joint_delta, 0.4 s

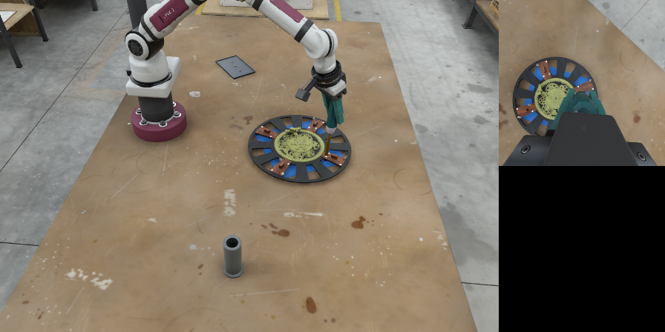R joints 19 43 75 5 62 -86, 528 -109 920, 28 22 -94, 61 -79 0, 28. Camera 385 -996 1563, -7 72 -69, 100 10 0

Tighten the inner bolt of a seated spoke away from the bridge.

R500488523514478491472
